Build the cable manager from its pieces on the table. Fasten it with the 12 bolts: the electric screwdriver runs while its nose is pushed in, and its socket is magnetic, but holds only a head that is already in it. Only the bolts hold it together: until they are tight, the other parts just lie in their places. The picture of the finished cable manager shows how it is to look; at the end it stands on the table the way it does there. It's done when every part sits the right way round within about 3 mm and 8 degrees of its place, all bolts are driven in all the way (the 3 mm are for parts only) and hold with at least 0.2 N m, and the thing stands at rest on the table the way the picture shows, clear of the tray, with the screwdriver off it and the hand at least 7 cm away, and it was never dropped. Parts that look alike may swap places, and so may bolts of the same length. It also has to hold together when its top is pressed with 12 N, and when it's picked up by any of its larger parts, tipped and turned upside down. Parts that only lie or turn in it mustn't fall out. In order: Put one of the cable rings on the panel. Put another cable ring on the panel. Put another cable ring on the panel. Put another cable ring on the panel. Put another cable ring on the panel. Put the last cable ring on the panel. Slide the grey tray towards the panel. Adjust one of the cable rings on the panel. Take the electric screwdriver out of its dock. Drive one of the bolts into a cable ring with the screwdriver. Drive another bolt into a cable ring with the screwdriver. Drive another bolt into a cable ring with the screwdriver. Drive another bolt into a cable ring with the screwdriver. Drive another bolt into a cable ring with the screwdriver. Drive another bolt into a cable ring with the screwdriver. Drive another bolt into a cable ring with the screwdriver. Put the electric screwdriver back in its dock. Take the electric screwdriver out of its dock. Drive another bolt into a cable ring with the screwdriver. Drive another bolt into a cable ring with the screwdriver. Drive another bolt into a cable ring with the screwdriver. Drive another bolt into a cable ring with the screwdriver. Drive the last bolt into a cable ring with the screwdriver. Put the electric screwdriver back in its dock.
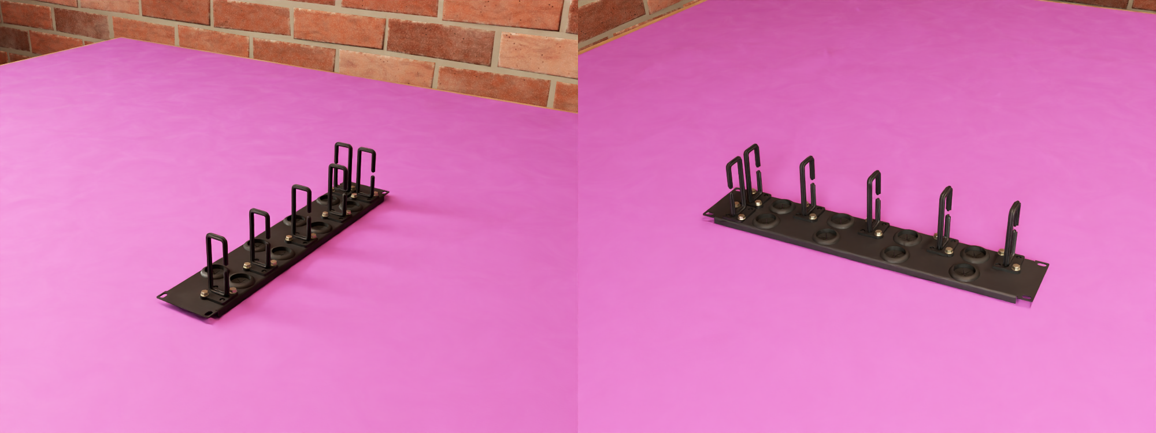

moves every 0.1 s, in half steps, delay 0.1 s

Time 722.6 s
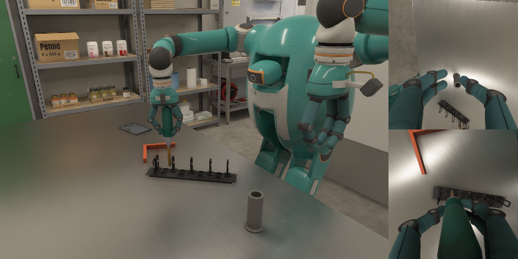C521 R476586469504600499600496503026t500478644i512522647m488521647e477525545 L559556372500600500415500448022t500520645i512481647m488482646e632507386

hold
R504500499
R502500499
R500500500
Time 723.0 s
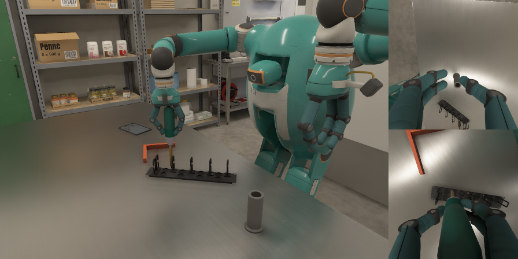C521 R478586469504600499600496503026t500478644i512522647m488521647e477525544 L559556372500600500415500448022t500520645i512481647m488482646e632507386

R500500500
R500502500i500476490
R502502499
R502502499
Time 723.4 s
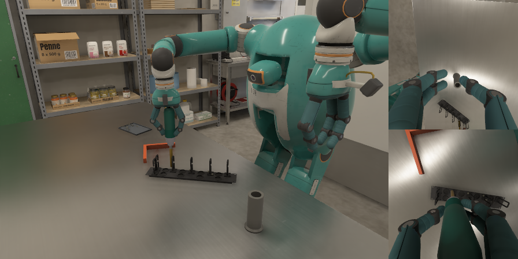C521 R477587469504600499600496503026t500478644i512522647m488521647e477525544 L559556372500600500415500448022t500520645i512481647m488482646e632507386

hold
R500500500
hold
hold
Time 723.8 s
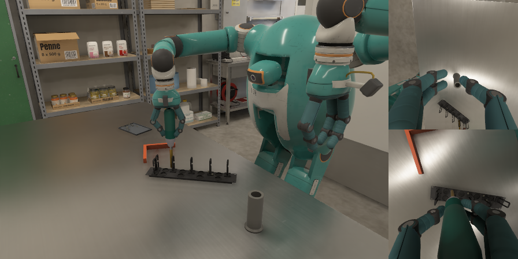C521 R478588469504600499600496503026t500478644i512522646m488521647e477525544 L559556372500600500415500448022t500520645i512481647m488482646e632507386

hold
hold
hold
hold
Rt500526489
hold
hold
hold
Rm500478491
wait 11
R498498501
R498498501499500498500
R497500503
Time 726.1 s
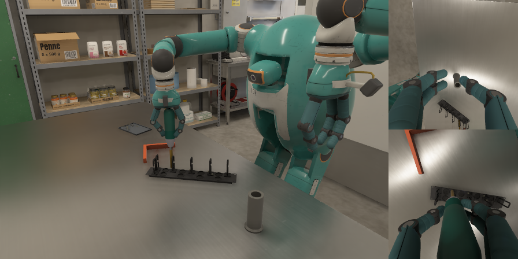C521 R477588469504600499600496503026t500478645i512522646m488521647e477525544 L559556372500600500415500448022t500520645i512481647m488482646e632507386

R497500503499500496500
R496500501499500496500
R496500501497500497500
R496500501497500497500
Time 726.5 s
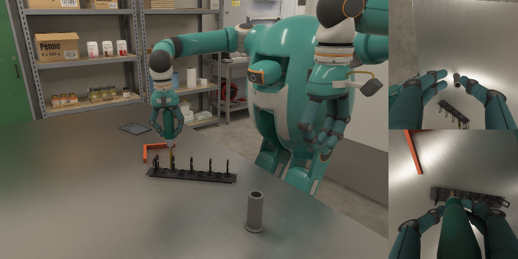C521 R477588469506600499600494503026t500478645i512522646m488521647e477526545 L559556372500600500415500448022t500520645i512481647m488482646e632507386

R496500501
R498502501
R502504499
R503506500
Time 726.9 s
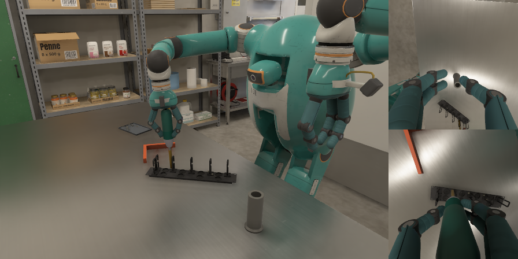C521 R476588470508600497600493503026t500478645i512522646m488521647e477526546 L559556372500600500415500448022t500520645i512481647m488482646e632507386

R503508500
hold
R501508502
Rm500478491
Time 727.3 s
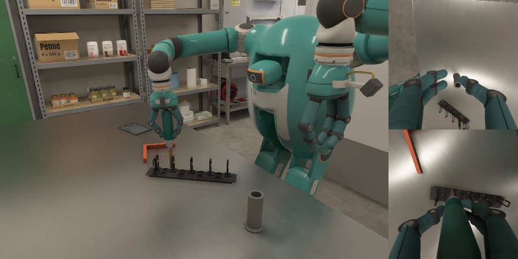C521 R476589469507600497600493503026t500478645i512522646m488521647e477527546 L559556372500600500415500448022t500520645i512481647m488482646e632507386

hold
R500506500
hold
hold
